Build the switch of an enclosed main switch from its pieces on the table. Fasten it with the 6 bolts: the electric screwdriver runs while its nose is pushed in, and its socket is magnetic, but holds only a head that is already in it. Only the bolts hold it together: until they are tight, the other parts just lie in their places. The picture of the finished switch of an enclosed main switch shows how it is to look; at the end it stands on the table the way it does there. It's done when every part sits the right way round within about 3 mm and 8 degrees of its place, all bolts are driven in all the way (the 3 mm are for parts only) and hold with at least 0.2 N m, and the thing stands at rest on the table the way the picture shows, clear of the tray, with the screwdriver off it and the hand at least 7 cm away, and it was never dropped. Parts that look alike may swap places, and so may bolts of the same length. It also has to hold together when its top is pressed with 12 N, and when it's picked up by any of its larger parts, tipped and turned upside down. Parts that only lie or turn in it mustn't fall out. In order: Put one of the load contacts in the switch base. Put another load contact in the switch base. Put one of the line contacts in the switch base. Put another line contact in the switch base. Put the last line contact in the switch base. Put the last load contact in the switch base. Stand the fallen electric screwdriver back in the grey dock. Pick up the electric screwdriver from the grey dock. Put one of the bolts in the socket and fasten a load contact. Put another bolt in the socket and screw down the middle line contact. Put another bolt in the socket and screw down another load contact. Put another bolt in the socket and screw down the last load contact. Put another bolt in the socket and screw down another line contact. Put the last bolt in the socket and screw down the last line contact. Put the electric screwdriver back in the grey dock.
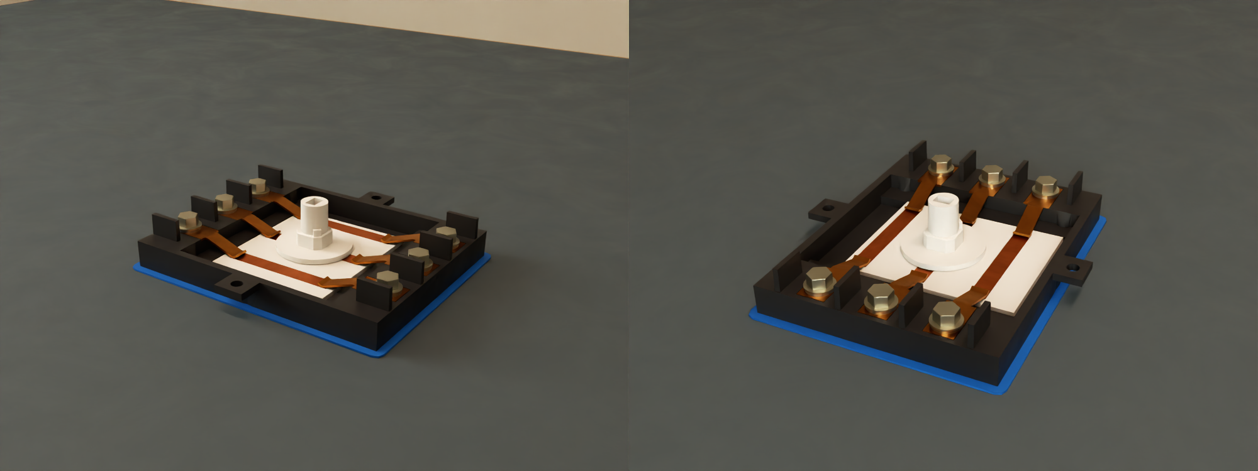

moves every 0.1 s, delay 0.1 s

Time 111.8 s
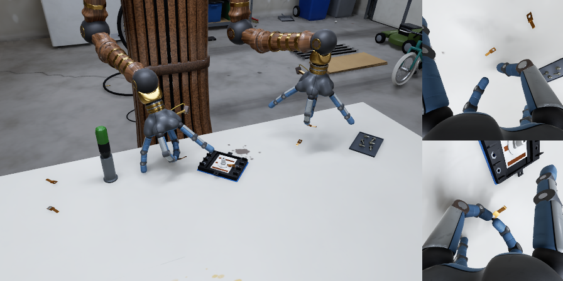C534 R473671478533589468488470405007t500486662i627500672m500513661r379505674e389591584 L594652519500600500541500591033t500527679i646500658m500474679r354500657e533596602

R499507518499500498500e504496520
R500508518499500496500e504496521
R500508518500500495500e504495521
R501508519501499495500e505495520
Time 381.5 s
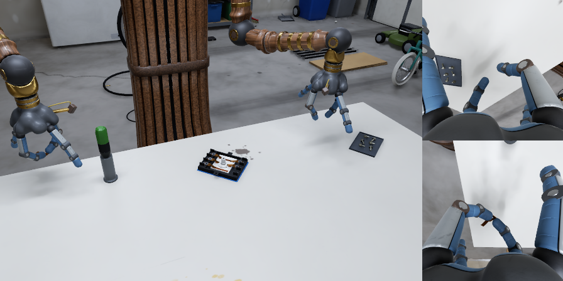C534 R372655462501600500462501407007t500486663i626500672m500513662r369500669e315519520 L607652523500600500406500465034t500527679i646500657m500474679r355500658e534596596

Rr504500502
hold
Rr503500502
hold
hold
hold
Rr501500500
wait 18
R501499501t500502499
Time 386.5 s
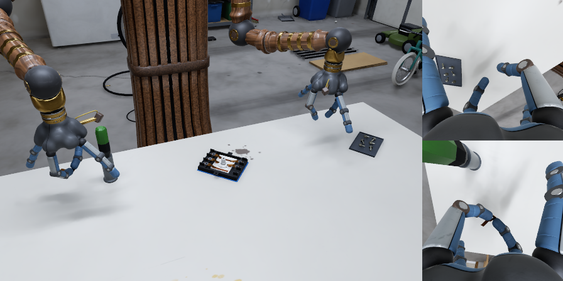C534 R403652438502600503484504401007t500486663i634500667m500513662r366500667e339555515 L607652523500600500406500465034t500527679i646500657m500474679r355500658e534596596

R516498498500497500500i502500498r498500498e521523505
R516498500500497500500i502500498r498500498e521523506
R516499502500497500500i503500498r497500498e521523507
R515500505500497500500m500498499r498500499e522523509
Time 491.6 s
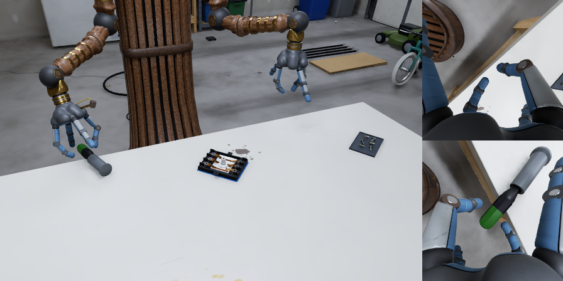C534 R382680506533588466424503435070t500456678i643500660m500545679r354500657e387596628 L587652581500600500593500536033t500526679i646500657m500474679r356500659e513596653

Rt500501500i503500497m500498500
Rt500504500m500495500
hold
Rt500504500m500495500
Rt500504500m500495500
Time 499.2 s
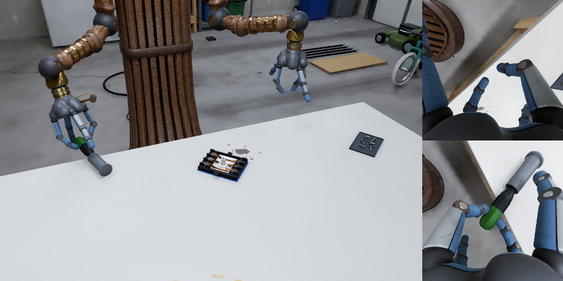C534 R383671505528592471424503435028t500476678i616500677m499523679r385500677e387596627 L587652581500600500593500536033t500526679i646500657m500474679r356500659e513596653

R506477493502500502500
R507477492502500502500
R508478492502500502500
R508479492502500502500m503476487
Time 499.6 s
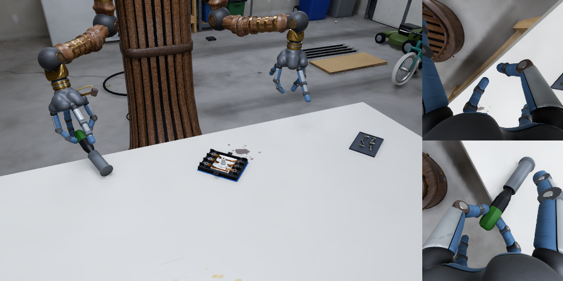C534 R385663503524594475424502435028t500476678i616500677m498523679r385500677e388596623 L587652581500600500593500536033t500526679i646500657m500474679r356500659e513596653

R507482492
R506486493500500500500m505476487
R505490495500500500500m506476486
R503493496
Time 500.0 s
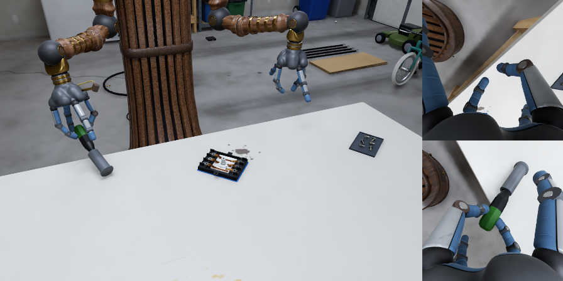C534 R387658501522595477424502435028t500476678i616500677m497523679r385500677e389596620 L587652581500600500593500536033t500526679i646500657m500474679r356500659e513596653

hold
Rm507476486
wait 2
Rt499515492
Rt499515492m507476486
Rt499515492
Rt499515492
Rt499515492m508476486
Rt499515492
Rt499515492
Rt499515492
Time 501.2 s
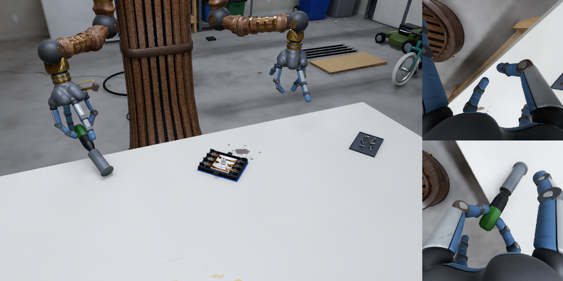C534 R387657501522595477424502435028t500476678i616500677m498523679r385500677e389596619 L587652581500600500593500536033t500526679i646500657m500474679r356500659e513596653

Rt499515492m508476486
Rt499515492
Rt499515492
Rt499515492m509476486
Rt499515492
Rt499515492
Rt499515492
Rt499515492
Rt499515492
Rt498515492m509476486
Rt498515492
Rt498515492
Rt498515492
Rt499515492m510476486
Rt499515492
Rt498515492
Rt499515492
Rt499515492
Rt498515492
Rt498515492
Rt498515492
Rt498515492
Rt498515492
Rt498515492m510476486
Rt498515492
Rt498515492
Rt498515492
Rt498515492
Rt498515492m511476486
Rt498515492
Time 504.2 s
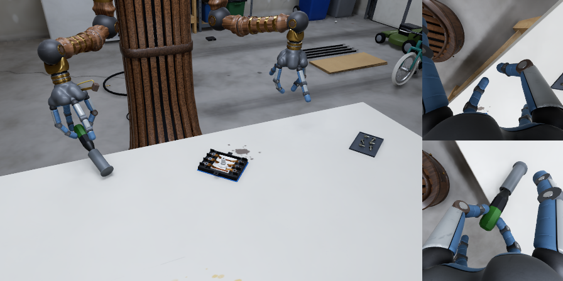C534 R387657500522595477424502436028t500476678i616500677m499523679r385500677e389596619 L587652581500600500593500536033t500526679i646500657m500474679r356500659e513596653

Rt498515492
Rt498515492
Rt498515492
Rt498515492
Rt498515492
Rt498515492
Rt498515492
Rt498515492
Rt498515492
Rt498515492
Rt498515492
Rt498515492m511476485
Rt498515492
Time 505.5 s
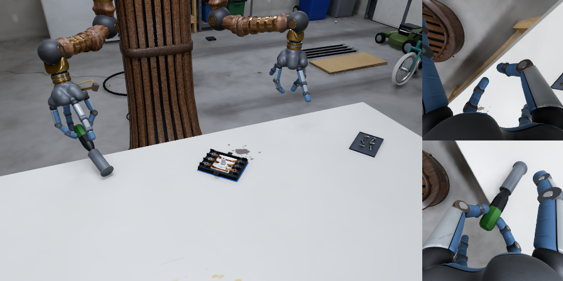C534 R387657500522595477424502436028t500476678i616500677m499523679r385500677e389596619 L587652581500600500593500536033t500526679i646500657m500474679r356500659e513596653

Rt498515492
Rt498515492m510476486
R504496498t498515492
R505493496500500500500t498515492
R507489494501499501500t498515492
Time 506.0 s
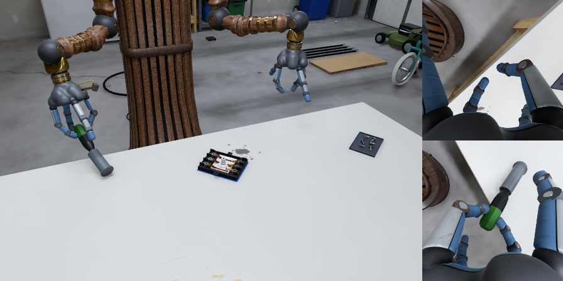C534 R387657500522595477423502436028t500476678i616500677m500523679r385500677e389596619 L587652581500600500593500536033t500526679i646500657m500474679r356500659e513596653

R510485491501499502500t498515492
R512482488502500502500t498515492
R513482486502499502500t498515492
R514482485502499502500t498515491
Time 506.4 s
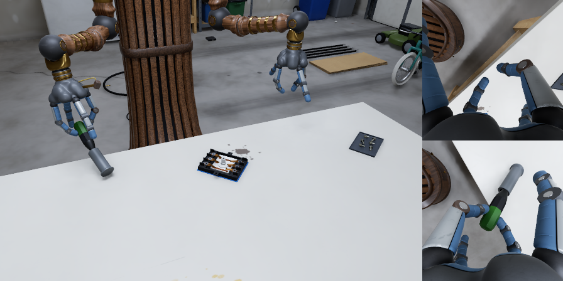C534 R390651497518596481423502436028t500475678i616500677m500523678r385500677e390596612 L587652581500600500593500536033t500526679i646500657m500474679r356500659e513596653

R515483485502499502500t498515491
R516483484502499502500t498515491m508477486
R516485483503500502500t498516492m507477487
R516487483503500502500t498516492m506477487
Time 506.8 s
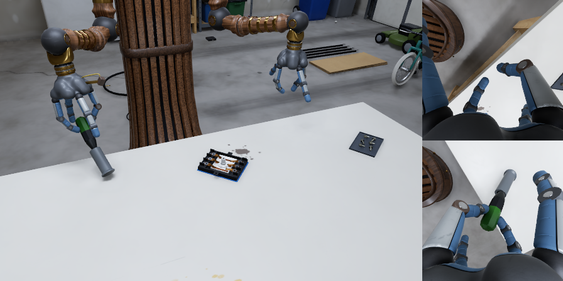C534 R395645491514598485423501436028t500475678i616500677m502522678r385500677e393596602 L587652581500600500593500536033t500526679i646500657m500474679r356500659e513596653

R516489484503499502500t498516491m505478487
R516491484502499502500t498516491m503478487
R516492484502499502500t498516491
R515493485503500502500t498516491m501478488
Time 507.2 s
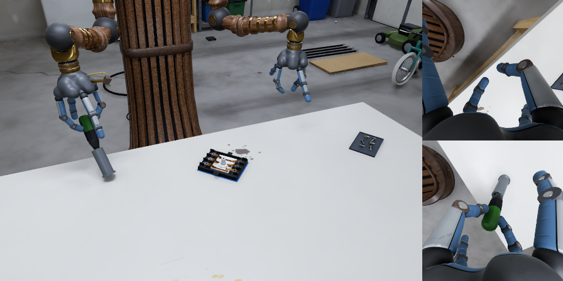C534 R401640484510599489423501436028t500475678i616500677m504522678r385500677e397594592 L587652581500600500593500536033t500526679i646500657m500474679r356500659e513596653

R514493486503500502500t498516491
R513493487502499502500t498516491m498478488
R511494488502500502500t499516491m496478488
R510495489t499516491
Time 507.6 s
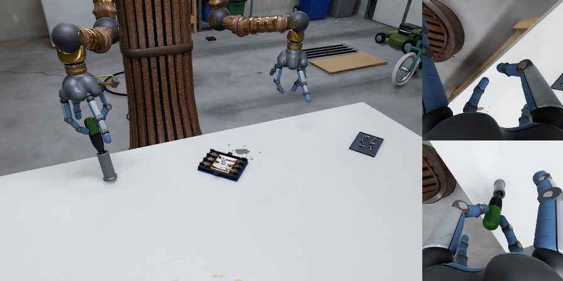C534 R407638477506600494424501435028t500475678i616500677m507522678r385500677e401591583 L587652581500600500593500536033t500526679i646500657m500474679r356500659e513596653

R510495490501500501500t499516491m496478488
R510495491502499502500t499516491m495478487
R509496492t499516491
R507497493501500501500t499516491m495477487
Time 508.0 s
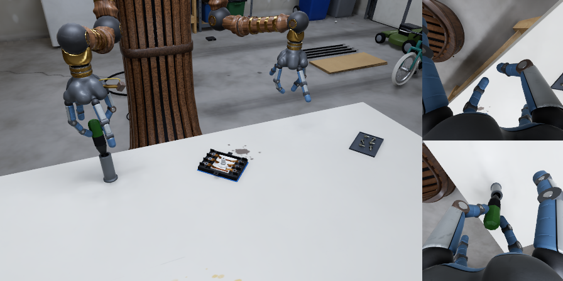C534 R412637472503600497424500435028t500475678i616500677m505523678r385500677e403588576 L587652581500600500593500536033t500526679i646500657m500474679r356500659e513596653

R506497494501500501500
R506497493501500501500m495478487
R506498493501500501500m499477487
R506499493m502477487
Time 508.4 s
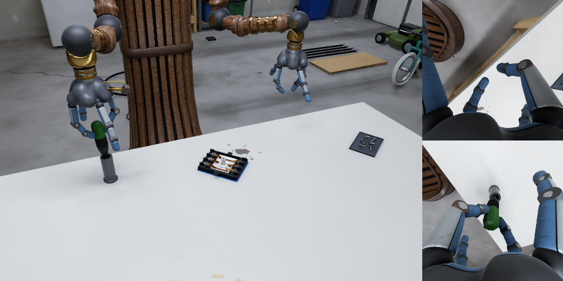C534 R415637469501600499424500435028t500475678i616500677m500523678r385500677e405586571 L587652581500600500593500536033t500526679i646500657m500474679r356500659e513596653

R505500495500500500500
R503501498
R501501500m501478487
R500500501
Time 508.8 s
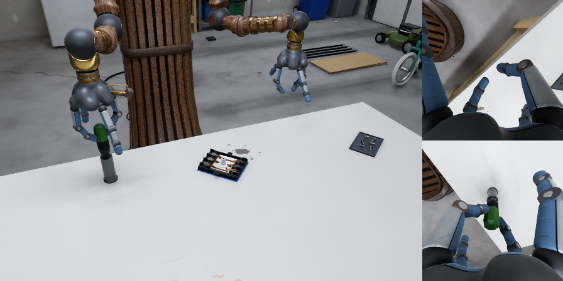C534 R417638467500600500424500435028t500475678i616500677m501523678r385500677e406585570 L587652581500600500593500536033t500526679i646500657m500474679r356500659e513596653

R500499501
hold
Rm500478487
R500498500
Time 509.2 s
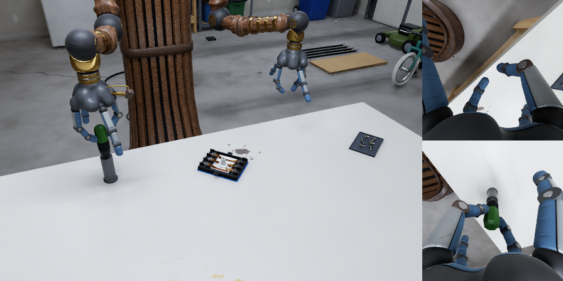C534 R417639467500600500424500435028t500475678i616500677m500523678r385500677e406585570 L587652581500600500593500536033t500526679i646500657m500474679r356500659e513596653

hold
hold
hold
hold
hold
hold
hold
hold
hold
hold
hold
hold
hold
hold
hold
hold
hold
Rm501478488
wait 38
R500499501
R500500501
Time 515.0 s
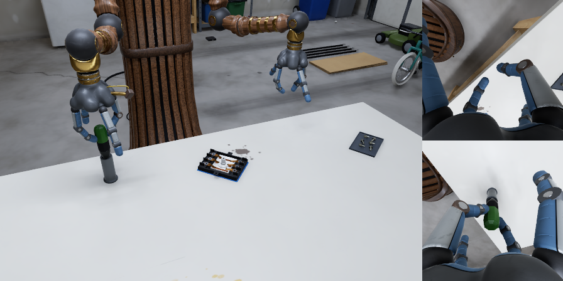C534 R417639467500600500424500435028t500475678i616500677m500523679r385500677e406585570 L587652581500600500593500536033t500526679i646500657m500474679r356500659e513596653

R500501501
hold
R499500501
R499500501
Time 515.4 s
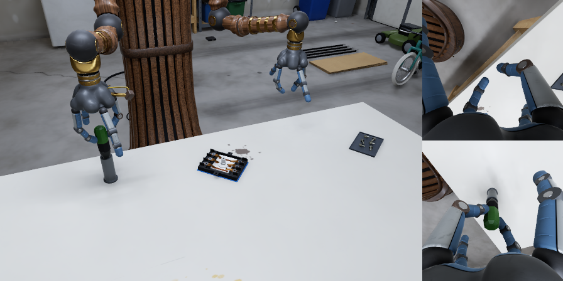C534 R417639467500600500424500435028t500475678i616500677m499523679r385500677e406585570 L587652581500600500593500536033t500526679i646500657m500474679r356500659e513596653

hold
R500500501500500500500t500508496m501488494
Rt500499500m500499500
Rm500501500
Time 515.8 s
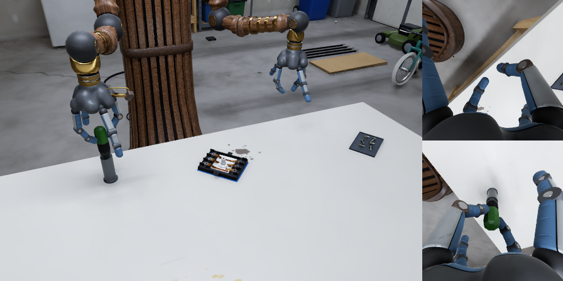C534 R417640467500600500424500435029t500475678i616500677m499523679r385500677e406585570 L587652581500600500593500536033t500526679i646500657m500474679r356500659e513596653

Rt500499500m500502500
Rt500499499m500502499
Rt500497499i502500499m500503499r498500499
Rt500493500i515500492m501508499r487500493
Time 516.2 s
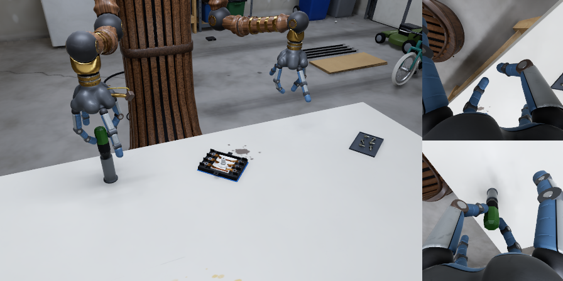C534 R417640467500600500424500435034t500472677i616500677m499526678r385500676e406585570 L587652581500600500593500536033t500526679i646500657m500474679r356500659e513596653

Rt500494501i517500491m501507500r483500491
Rt500497501i520500487r478500487
Rt500500501i516500489m500502501
Rt500494501i513500490m500507501r489500492
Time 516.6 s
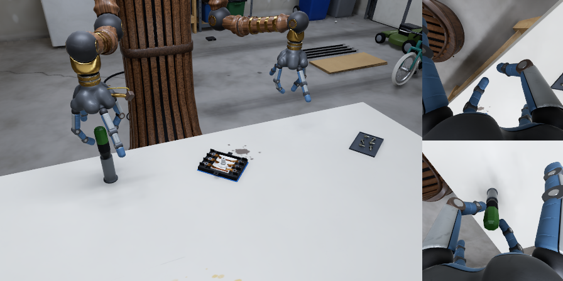C534 R417640467500600500424500435046t500467678i637500665m500533678r363500665e406585570 L587652581500600500593500536033t500526679i646500657m500474679r356500659e513596653

R500498501r492500494
Ri504500497r494500495
Ri503500497r496500497
hold
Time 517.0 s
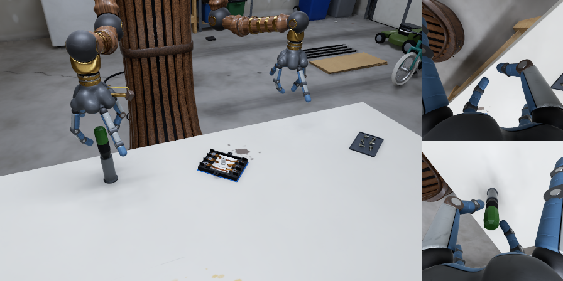C534 R417640467500600500424500435058t500461679i644500659m500539679r355500658e406585570 L587652581500600500593500536033t500526679i646500657m500474679r356500659e513596653

Rr499500499
R499498501t500495500m500504500
R499496501m500505500
R500491501
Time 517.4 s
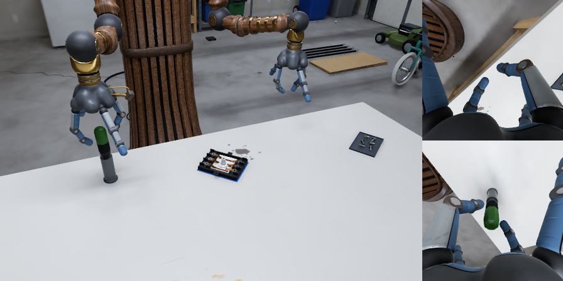C534 R417639467500600500424500435065t500457679i646500657m500542679r355500658e406585570 L587652581500600500593500536033t500526679i646500657m500474679r356500659e513596653

R500484501t500497500m500504500
R500478501
R500473500
R500476500
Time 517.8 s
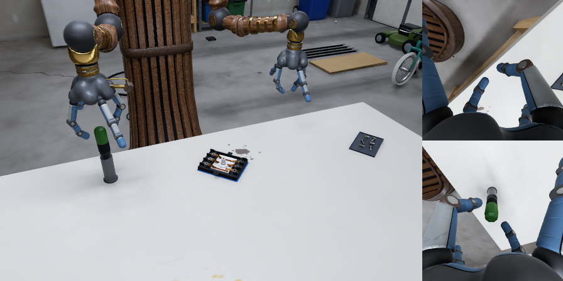C534 R417630467501600500424500435071t500455679i646500657m500545679r354500658e407584568 L587652581500600500593500536033t500526679i646500657m500474679r356500659e513596653

R499484501
R499491501
hold
hold
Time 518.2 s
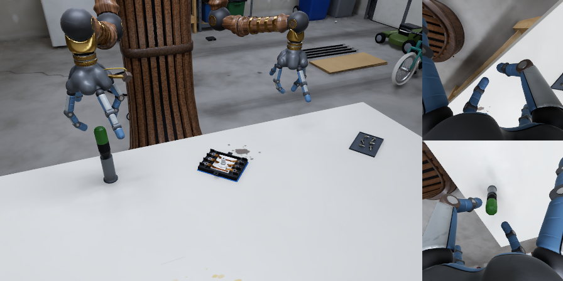C534 R417625467500600500424500435071t500455679i646500657m500545679r354500658e407584567 L587652581500600500593500536033t500526679i646500657m500474679r356500659e513596653

hold
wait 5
Rt500494501i497500503m500506501r502500502
Rt500477505i487500510m500523505r512500510
Rt500457504i474500517m500545504r525500517
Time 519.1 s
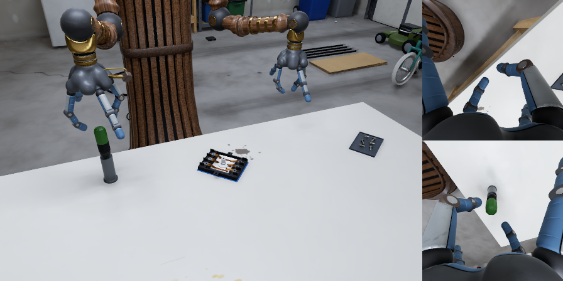C534 R417625467500600500424500435085t500447681i643500660m500552681r357500660e407584567 L587652581500600500593500536033t500526679i646500657m500474679r356500659e513596653

Rt500446499i468500518m500551499r532500518
Rt500459495i475500513m500544495r526500513
Rt500477495
Rt500491498
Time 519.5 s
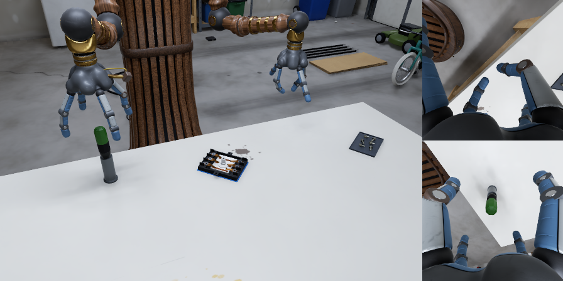C534 R417625467500600500424500435193t500393680i612500678m500606680r388500678e407584567 L587652581500600500593500536033t500526679i646500657m500474679r356500659e513596653

Rt500496499
hold
Rt500500499
hold
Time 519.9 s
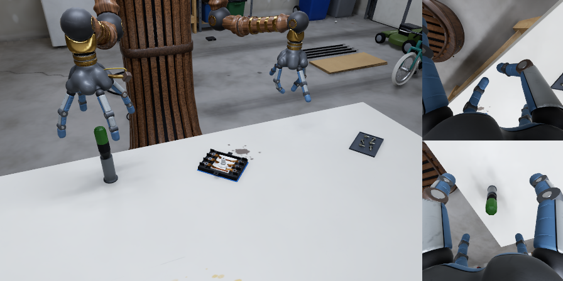C534 R417625467500600500424500435196t500390679i610500679m500609679r390500679e407584567 L587652581500600500593500536033t500526679i646500657m500474679r356500659e513596653

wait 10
R502498500t500501501i499500500m500499500r502500500
R506495497500499500500
R512490494500496500500t500505501i495500500m500496500r504500500
R521484490500494500500t500507502i491500503m500492503r508500503
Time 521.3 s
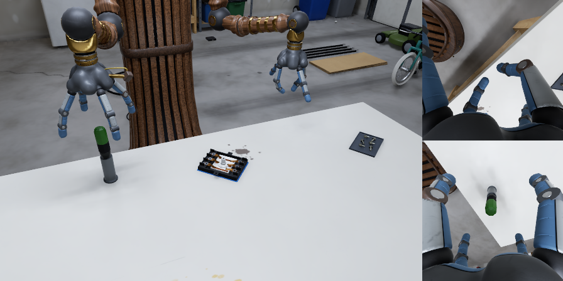C534 R419624465500600500425500434196t500391679i609500679m500608679r392500679e408582565 L587652581500600500593500536033t500526679i646500657m500474679r356500659e513596653

R528479486500492500500t500514503i480500505m500480505r520500505
R532475483500489500500t500524504i464500506m500464506r537500506
R533475483500487500500t500522503i466500504m500465504r535500504
R531476484500486500500t500523501i465500499m500465499r535500499
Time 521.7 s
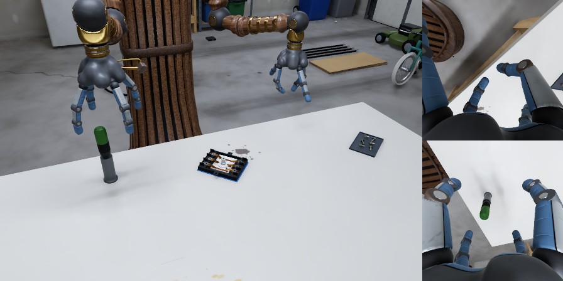C534 R432615458500600500435500424152t500411683i583500685m500583685r418500684e414575555 L587652581500600500593500536033t500526679i646500657m500474679r356500659e513596653

R527478485500485500500t500511499i484500498m500484498r515500498
R522481487499484499500t500517496i477500492m500477492r523500492
R517485489499484499500t500513496i483500492m500483492r517500492
R512489491500484499500t500503498i499500496m500499496r501500496
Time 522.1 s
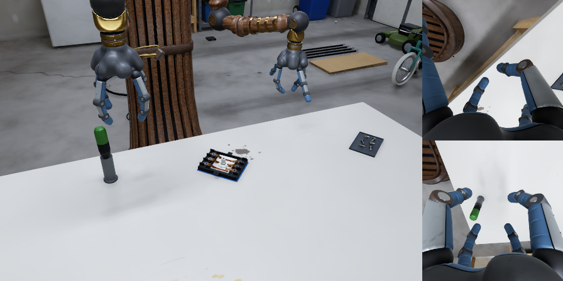C534 R444606452500600500455500410101t500432681i553500681m500552681r447500680e418568547 L587652581500600500593500536033t500526679i646500657m500474679r356500659e513596653

R506493493500484500500t500497499i516500500m500516500r484500500
R500497495499484500500t500491499i526500502m500526502r474500502
R495501498500483499500t500505499i508500501m500509501r491500501
R490504501500483499500t500503499i504500500m500504500r496500500
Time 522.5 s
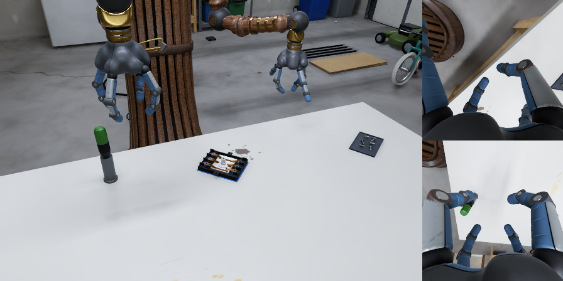C534 R446604448500600500480500402115t500430679i565500679m500565679r435500679e417566544 L587652581500600500593500536033t500526679i646500657m500474679r356500659e513596654

R485508503500484500500t500506500i495500500m500495500r505500500
R480512506500484500500t500505500i495500500m500494500r505500500
R475515508500484499500t500510500i490500500m500490500r510500500
R470519510500485500500t500503499i496500499m500496499r504500499
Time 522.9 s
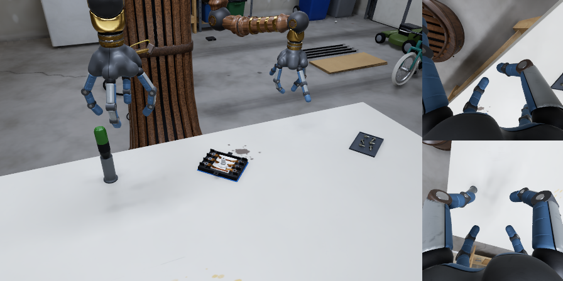C534 R439608450500600501506501400104t500438679i562500679m500562680r438500679e411570547 L587652581500600500593500536033t500526679i646500657m500474679r356500659e513596654

R466522512500486500500t500510498i485500497m500485497r515500497
R463524514500487500500t500519494i472500491m500471491r528500492
R464523514500489500500t500521495i472500491m500471491r528500492
R469521513500491500500t500525491i466500486m500467486r533500487
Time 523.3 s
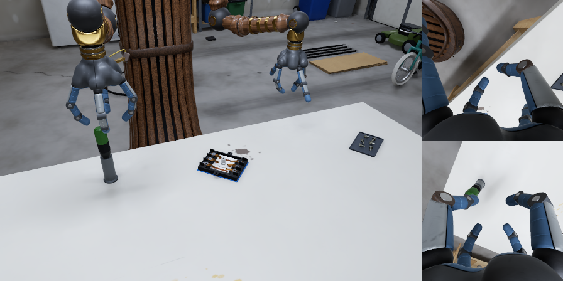C534 R424619455500600501527500404067t500454676i541500674m500540675r459500675e402577555 L587652581500600500593500536033t500526679i646500657m500474679r356500659e513596653

R475516511500494500500t500515496i482500494m500482494r518500494
R483510508500496500500t500514496i484500495m500484495r516500495
R491505505t500506501i495500502m500495502r505500501
R496501502t500484509i525500513m500526513r475500513
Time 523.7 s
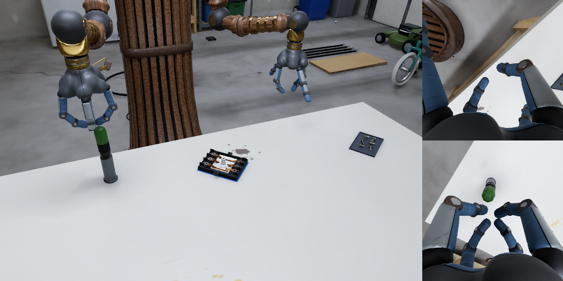C534 R414625459501600501536500407021t500475670i516500666m500515666r484500666e399580559 L587652581500600500593500536033t500526679i646500657m500474679r356500659e513596653

Ri528500513r473500513
hold
R500499501
hold
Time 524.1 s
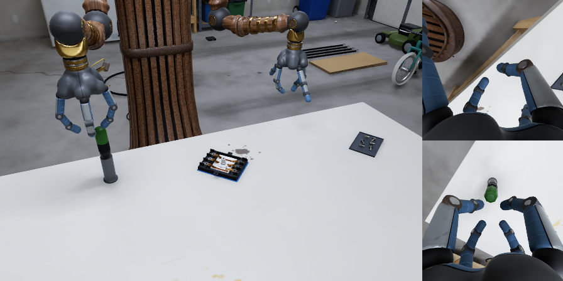C534 R414626459500600501536500407063t500458679i541500679m500541679r459500679e399580559 L587652581500600500593500536033t500526679i646500657m500474679r356500659e513596653

Rm500501500
Rr499500500
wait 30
R500500502500499500500
R500501505499496500500
